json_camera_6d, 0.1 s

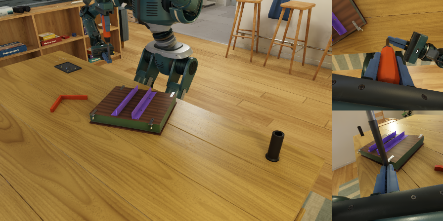R -291 -256 1420, 48 64 -60, -87 26 -42, 1. L -285 -393 1324, 0 85 53, -53 -45 72, 30. Base. Camera 661, 0 -85 -52
{"right": {"position": [-0.291, -0.256, 1.420], "rotation": [0.113, -0.722, -0.682, -0.871, 0.258, -0.417], "gripper": 0.001}, "left": {"position": [-0.285, -0.393, 1.324], "rotation": [-0.847, 0.276, -0.454, -0.531, -0.448, 0.719], "gripper": 0.030}, "base": [0.000, 0.000, 0.000]}

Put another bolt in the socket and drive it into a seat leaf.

{"right": {"position": [-0.291, -0.256, 1.420], "rotation": [0.113, -0.723, -0.682, -0.872, 0.257, -0.417], "gripper": 0.000}, "left": {"position": [-0.285, -0.394, 1.323], "rotation": [-0.847, 0.276, -0.454, -0.531, -0.448, 0.719], "gripper": 0.001}, "base": [0.000, 0.000, 0.000]}
